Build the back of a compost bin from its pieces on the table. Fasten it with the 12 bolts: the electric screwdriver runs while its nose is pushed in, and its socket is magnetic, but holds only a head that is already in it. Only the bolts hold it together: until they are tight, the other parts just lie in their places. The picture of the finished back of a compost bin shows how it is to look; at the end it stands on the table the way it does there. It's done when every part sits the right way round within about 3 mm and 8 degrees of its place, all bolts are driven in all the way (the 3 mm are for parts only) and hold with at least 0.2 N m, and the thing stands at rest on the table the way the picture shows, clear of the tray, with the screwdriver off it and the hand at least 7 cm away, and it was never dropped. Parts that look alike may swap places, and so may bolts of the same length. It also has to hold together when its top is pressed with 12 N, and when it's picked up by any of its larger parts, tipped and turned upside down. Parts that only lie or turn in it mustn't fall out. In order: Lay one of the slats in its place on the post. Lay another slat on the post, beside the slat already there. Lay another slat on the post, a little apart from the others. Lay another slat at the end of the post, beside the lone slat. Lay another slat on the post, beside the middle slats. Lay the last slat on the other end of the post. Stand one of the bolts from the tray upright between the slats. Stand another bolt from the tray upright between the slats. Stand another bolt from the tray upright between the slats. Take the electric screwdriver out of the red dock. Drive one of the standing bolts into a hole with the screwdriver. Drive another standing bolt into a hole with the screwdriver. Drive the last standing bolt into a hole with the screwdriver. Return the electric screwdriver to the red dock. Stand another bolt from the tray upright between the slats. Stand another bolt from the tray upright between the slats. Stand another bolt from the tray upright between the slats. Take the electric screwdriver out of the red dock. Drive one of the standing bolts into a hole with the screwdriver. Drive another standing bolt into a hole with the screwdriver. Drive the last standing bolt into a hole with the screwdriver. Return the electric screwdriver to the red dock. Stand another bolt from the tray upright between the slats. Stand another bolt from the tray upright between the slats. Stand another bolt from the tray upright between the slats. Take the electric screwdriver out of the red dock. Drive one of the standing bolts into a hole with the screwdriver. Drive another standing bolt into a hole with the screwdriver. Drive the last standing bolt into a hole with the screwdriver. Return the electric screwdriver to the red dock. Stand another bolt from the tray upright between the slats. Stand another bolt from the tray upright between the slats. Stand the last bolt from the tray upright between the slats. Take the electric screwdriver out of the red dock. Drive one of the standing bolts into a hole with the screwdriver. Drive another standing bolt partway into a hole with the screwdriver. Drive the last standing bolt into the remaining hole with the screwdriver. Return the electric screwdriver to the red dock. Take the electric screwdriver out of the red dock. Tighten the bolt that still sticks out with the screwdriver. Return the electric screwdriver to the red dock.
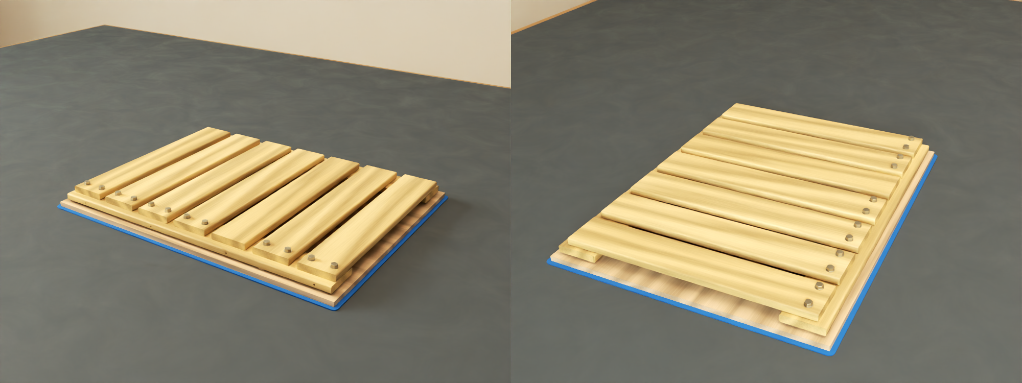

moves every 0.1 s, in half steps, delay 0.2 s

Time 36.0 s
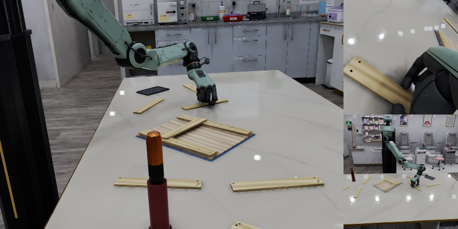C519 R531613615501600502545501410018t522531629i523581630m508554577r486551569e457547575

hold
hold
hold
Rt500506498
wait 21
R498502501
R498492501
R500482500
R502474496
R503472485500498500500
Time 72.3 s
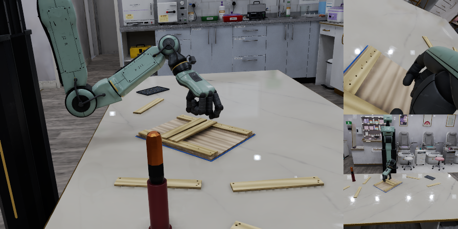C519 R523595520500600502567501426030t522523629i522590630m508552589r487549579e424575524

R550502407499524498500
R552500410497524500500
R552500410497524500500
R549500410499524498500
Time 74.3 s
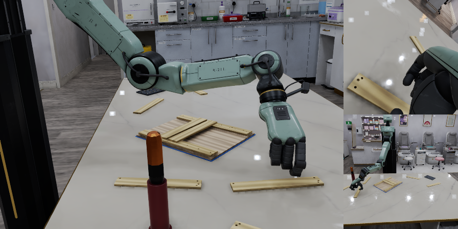C519 R565602440501600502503502400030t522523629i522590630m508552589r487549579e478548499

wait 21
Ri500499500
R494508499
R485520497
R481530495499498498500t500501500i500498500
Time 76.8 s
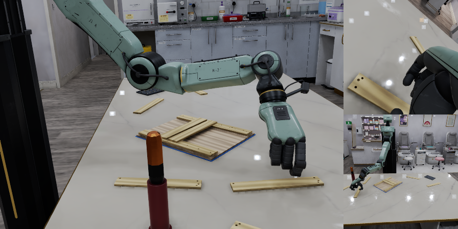C519 R565603440501600502503502400029t522523629i522590630m508552589r487549579e477549499

R481536495499496498500t500505499i500495499m500500498r500500498
R486534495t500508498i501492497m500500496r500500496
R493526498t500499500i500501500m500500501r500500501
R497518500t500497501
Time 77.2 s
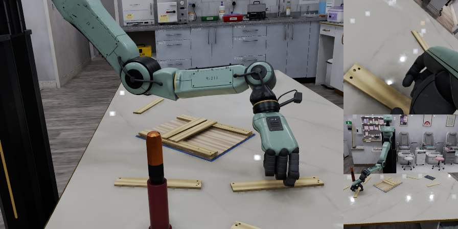C519 R561610439502600501505501400023t522527628i523585629m508553587r487549577e473552499

R499512498
hold
R500502500
R500502500
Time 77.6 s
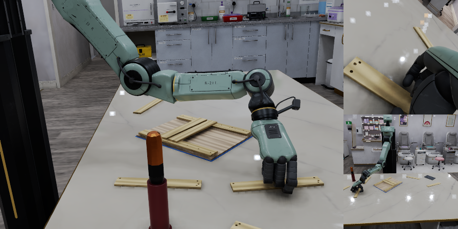C519 R560613439502600501505501400027t522524629i522588630m508552590r487549580e473552499

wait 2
Ri499501501
hold
Rt500501500i500500501
R500502500t500503499i500498500m500500499r500500499
Rt500506499i500495499m500499496r500500496
R501504502t500507498i501493498
R501502502i501495499m500500496r500500496
Rt500501500i500499500m500500496r500500497
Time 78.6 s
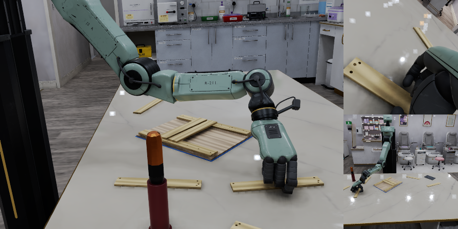C519 R561613439502600501505501400022t522528628i522585629m508552587r487549577e473552499

Rt500501501i500499501m500500496r500500497
Rm500500497r500501497
Rt500502500i500498500m500501498
Rt500503499i500497499
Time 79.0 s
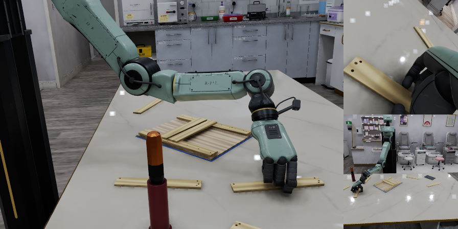C519 R561613439502600501505501400017t522531628i523582629m508552583r487549573e473552499

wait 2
Rt501504499i501496499
Rm500500499
Rt501505499i501495499m500500498r500501498
Rt501506499m500501497
Ri501494498m500501497r500501497
Rt501507498
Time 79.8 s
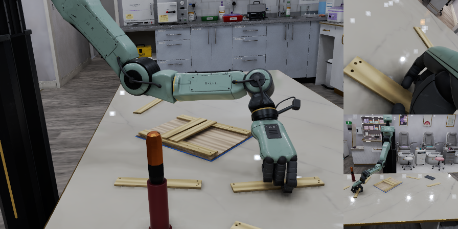C519 R561613439502600501505501400017t522531628i523582630m508553579r487550570e473552499

Rm500500498r500501498
hold
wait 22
R500492500
R501482502
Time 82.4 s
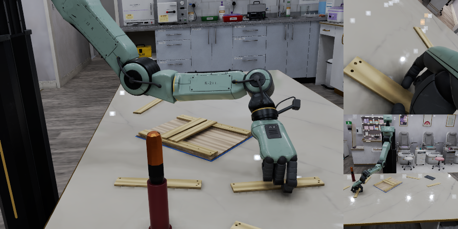C519 R561613439502600501505501400017t522531629i523582630m508554576r487552568e473552499

R500474503500498500500
R498472507501498502500
R496466518503494500500
R494460532506488501500
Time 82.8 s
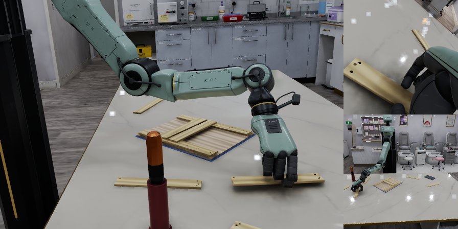C519 R560608440501600501506501400017t523531629i523582630m508554576r487552568e472553500

R486458554511480502500
R479456571516474501500
R477466583517470502500
R477482588518468504500
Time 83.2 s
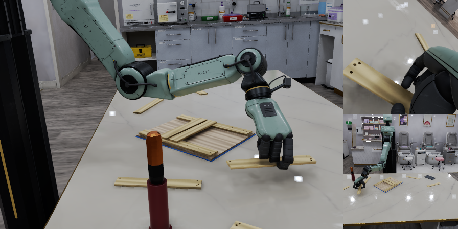C519 R557598451501600509520508402017t523531629i523582630m508554576r487552568e467558503

R475492589518468504500
R475498587519468505500
R475500587518468507500
R477504588518468507500
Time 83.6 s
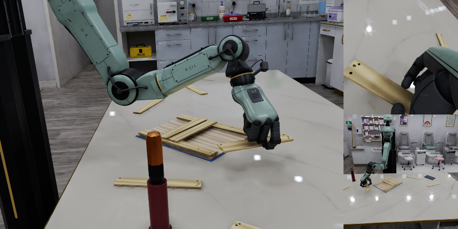C519 R552595472495598521542521412017t523532629i523582630m508554576r487552568e460563508

R477512588519468508500
R477522585517468509500
R482528579514472509500
R487534565513476508500
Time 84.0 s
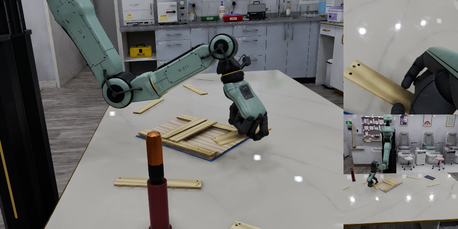C519 R546598491484594529561533428017t523532629i523582630m508554576r487552568e455566512

R491534542509484506500
R496528518
R498516507
hold
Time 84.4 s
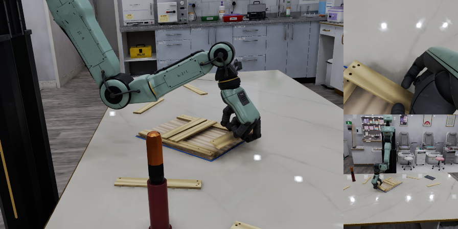C519 R543604501476592532567540438017t523532629i523582630m508554576r487552568e453567514

hold
hold
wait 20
R500504500502500499500
R500510500502502496500
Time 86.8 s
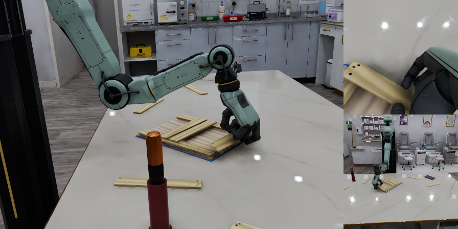C519 R543605502476591533567540438017t523532629i523582630m508554576r487552568e452567514

R499512498501504494500
R499510498501504494500
R500510500
R500510500
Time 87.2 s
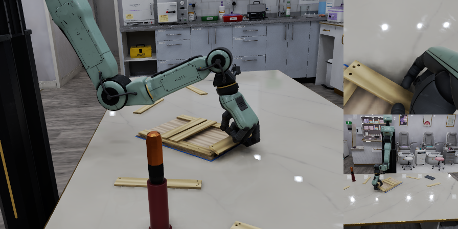C519 R543607502480592534567538437017t523532629i523582630m508554576r487552568e450568515

R500506500
hold
hold
hold
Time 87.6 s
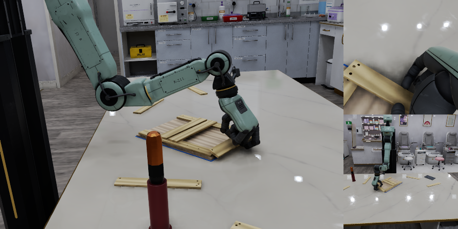C519 R543609502480592534567538437017t523532629i523582630m508554576r487552568e449568515

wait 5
Rt500504499i500496499
Rt500501500i500499500
Rt500499500i500501500
hold
Rt500498500i500502500
Rt500498500i500502500
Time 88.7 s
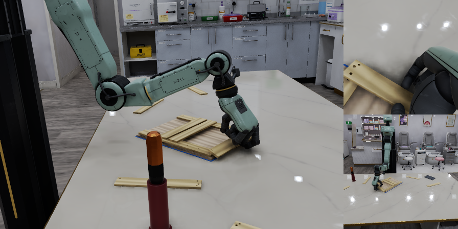C519 R543609502480592534567538437018t523531629i523582630m508554576r487552568e449568515

Rt500495500i499505500m500499505r500498504
Rt500494500i499505500m500498508r500497507
Rm500498509r500497508
Rm500500507r500499507
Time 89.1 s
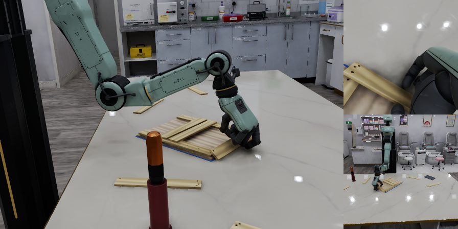C519 R543609502480592534567538437023t522528629i523586630m508553579r487550570e449568515

R498502501497498500500m500501505r500500505
R498504501488496497500
R498504501482496496500m500500502
R498504501481494495500r500500501
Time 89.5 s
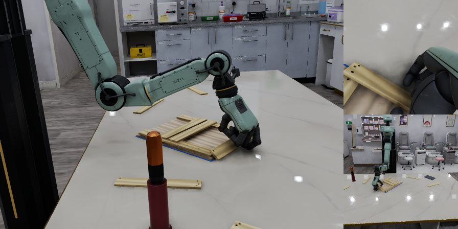C519 R543609501480593532568536436027t522524629i522588630m508552588r487548579e448569515

R500506500481494495500
R502506499485498494500
R500504497488500491500
R500502497490500490500
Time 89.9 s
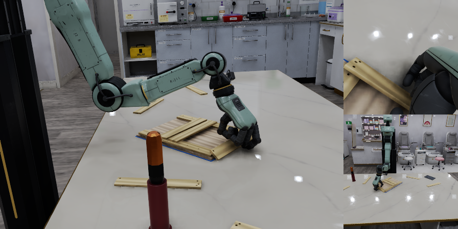C519 R543611501483597518572524435027t522524629i522588630m508552589r487549580e445570518

R502502499492500489500
R503502498493500490500
R505504496494500492500
R506502495494500492500
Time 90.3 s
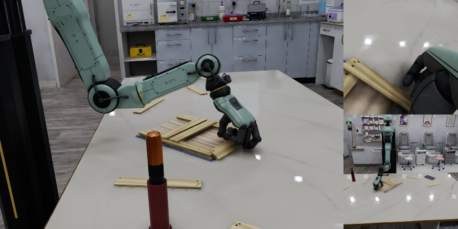C519 R544611500490599510573514433027t522524629i522588630m508552589r487549580e440571519

R506500495495500494500
R508496494495500496500
R510492493495500496500
R510492493498500497500
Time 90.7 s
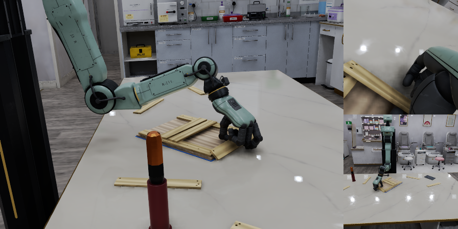C519 R545611499495600506574508433027t522524629i522588630m508552589r487549580e439572520

R507494492
R502496496499500498500
hold
hold
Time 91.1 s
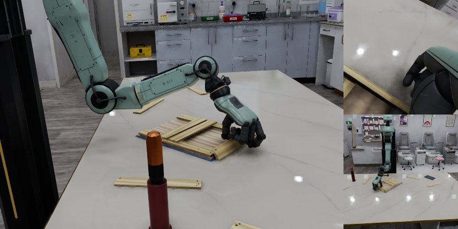C519 R547610497497600504574505433027t522524629i522588630m508552589r487549580e440572520

Rt500503500i500498500
Rt500505500i500495500
hold
Rt500504500i501495501
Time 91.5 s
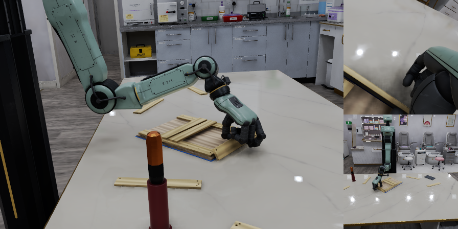C519 R547610497497600504574505433026t523525629i522588630m508552589r487549580e439572520

Ri501495501
Rt500502500i501495500
Rt500502500i501495500
Rt499503500i500495500
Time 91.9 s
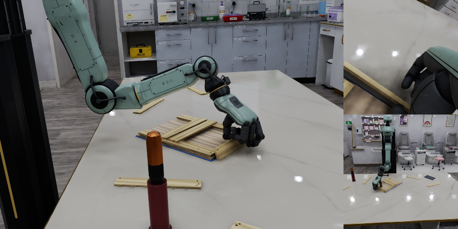C519 R547610497497600504574505433017t523530629i523581631m508552589r487549580e439572520

Rt500503500i500495500
Rt500504500i500495500
Rt500504500i501495500
Rt500504500i501495500
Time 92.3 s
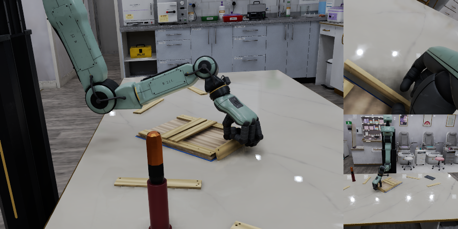C519 R547610497497600504574505433011t522533629i524575631m508552589r487549580e439572520

Rt500503500i501495500
Rt500503500i500497500
Rt500503500
Rt500500499i500499499
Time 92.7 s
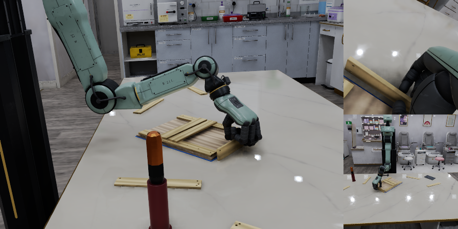C519 R547610497497600504574505433004t522538629i525569631m508552589r487549580e440572520

Rt500502498i500497498m500500498r500500498
Rt500505497i501494497m500500496r500500496
Rt501506497i501494497
Rt501507498i501494498m500500496r500500496
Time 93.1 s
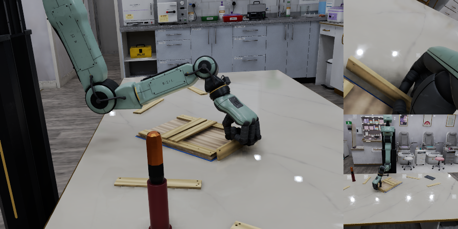C519 R547610497497600504574505433000t522540628i525566629m508552587r487549578e440572520

Rm500500496r500500497
Ri501495498m500500496r500500497
R503500498502500503500t500505498i501494498m500500496r500501497
R510500493509500508500m500500496r500501497
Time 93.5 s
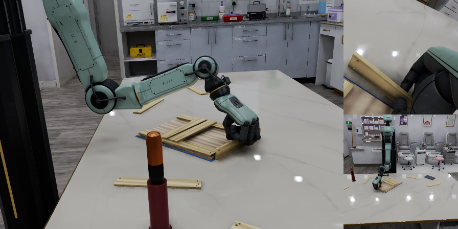C519 R547610497498600504574504433000t523542628i525564629m508552582r487549574e440572520

R514502489512500513500t500504498i501495498r500501497
R513502488514500515500t500503499i500497498m500501497r500501497
R512502489514500515500t500502500i500498499
R512500489512500516500t500502500i500499499m500501500
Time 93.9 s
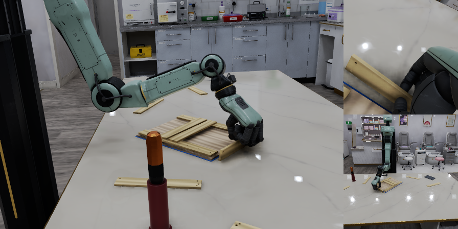C519 R549610496489599512573516433000t522541628i525563630m508553578r487550570e447569517

R512500489512500516500t500501500i500499500m500500502r500500502
R512500489514500515500m500499504r500499503
R510500490511500512500i500499500m500500502r500500502
R505500496505500506500t500501500i500500499m500500499r500500499
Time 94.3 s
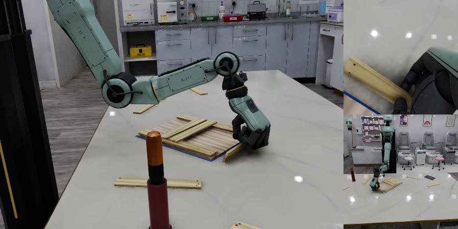C519 R551610494477595522570532436000t522541628i525564631m508553579r487550570e457565513

R500500500501500502500t500499500r500501497
R500498500i500501500m500500498r500500498
Rt500498500i500501500
Ri500502500
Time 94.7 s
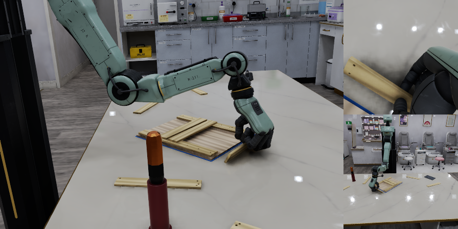C519 R552610493475594525569535437000t522540628i525565630m508553578r487550569e459563512

Rt500496500i499504500
Rt500493500i498510500m500499505r500499504
Rt500491500i498513500m500500507r500499507
Rt500490500i498514500m500500507
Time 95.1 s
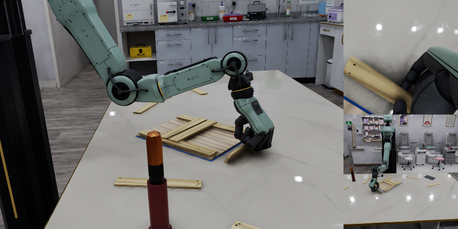C519 R552610493475594525569535437006t522536628i524570630m508553579r487550570e459563512

Rt500489502i499512500m500500507r500499506
Rt499490506i499511500r500499504
Rt499494504i499508500
Rt500498500i499506500r500500502
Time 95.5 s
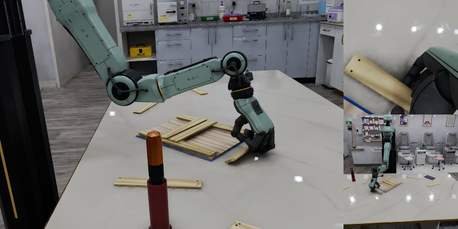C519 R552610493475594525569535437027t522523631i523586630m508552588r487548578e459563512

R500496500t500501497i499504500m500500501
R502486499t501501496
R503480500496500495500i500501500
R506482505488500487500i500499500
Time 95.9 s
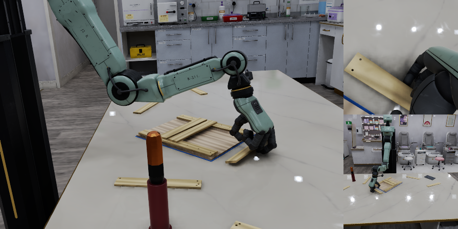C519 R552608493475594524569535437031t521522630i522592630m508552589r487548580e460563512

R510490510483500481500i500498500
R512494513480500477500
R512494513479500476500
R510494513480500477500
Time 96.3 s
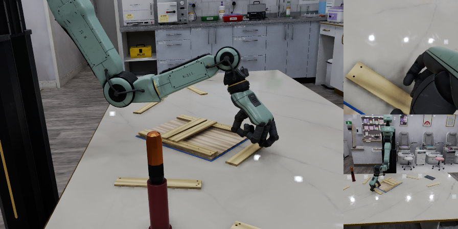C519 R554606494488598513573518433030t522522628i522590630m508552589r487548580e454566516

R507496510485500484500
hold
R501500502498500497500
hold
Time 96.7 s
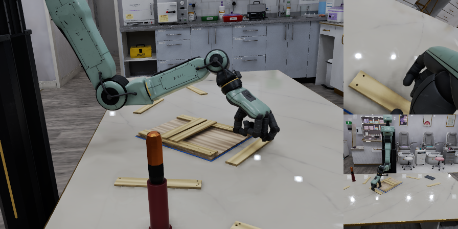C519 R557605496500600502574502432030t522522628i522590630m508552589r487548580e448569519

R500500500
hold
hold
hold
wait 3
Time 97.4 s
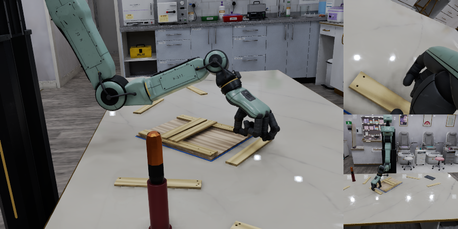C519 R557605496500600502574501432030t522522628i522590630m508552589r487548580e448569519

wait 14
R499502498t500501500i500499500
R494512489500498500500t500502500i500498499
R487522480500496500500t500505500i501496499m500500497r500500497
R487528480500496500500t500506499i501494498m500499496r500500496
R492528486t500499500i500500501m500500501r500500501
R498522494
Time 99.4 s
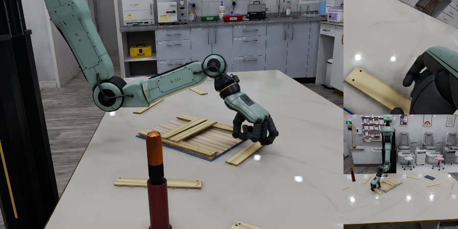C519 R555609492500600502575501434024t522527628i523586629m508552587r487548577e445570518

R499518498t500497501r500500503
R500510500
Ri500501500
hold
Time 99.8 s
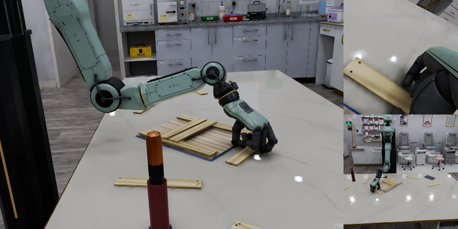C519 R554613491500600502575501434027t522524629i522587630m508552590r487548580e444570518

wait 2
Ri499502501
Rt500501500i499501501
Ri500500501
R499504498t500503499i500497500m500500498r500500498
Rt501506499i501495499m500499496r500500496
Rt501507498i501493498
Rt500504499i500496499m500500496r500500496
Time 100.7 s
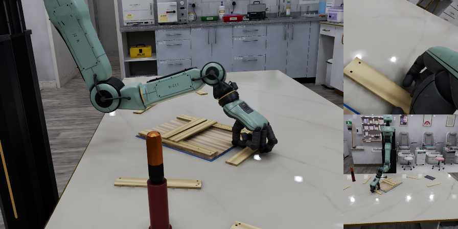C519 R554613491501600501575501434023t522527628i522586630m508552588r487548578e444570518

Rt500505499i500497500m500500496r500500497
Rt500503500m500500496r500500497
Rt500504500i500498500m500500496r500501497
Rt500505499i500496499m500500496r500501497
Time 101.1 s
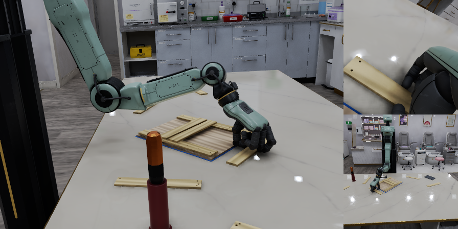C519 R554613491500600502575501434017t522530628i523582629m508552583r487548574e444570518

Rt501506499i501495499r500501497
Rm500501497r500501497
hold
Rm500501498r500501498
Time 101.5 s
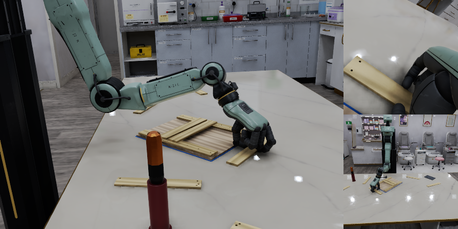C519 R554613491500600502575501434017t522531628i523581629m508552579r487550570e444570518

Rm500501498r500502498
hold
Rm500501499
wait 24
R503498500
R503488500
R501480502t500507498i500494498
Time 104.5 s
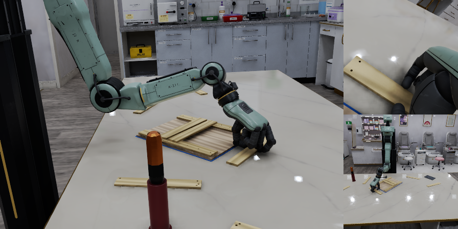C519 R554613491500600502575501434018t523531628i523581629m508554576r487552567e444570518

R495474504
R488470511503500500500i501494498
R478468524504500502500
R463470538506500505500
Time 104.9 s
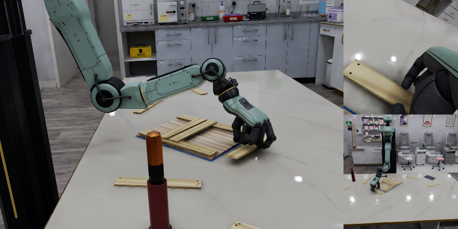C519 R554608492500600502575501434017t522531629i523581630m508554576r487552567e444570518

R449474552509502506500
R440482560509502506500
R436492564510502507500
R434500565512502509500
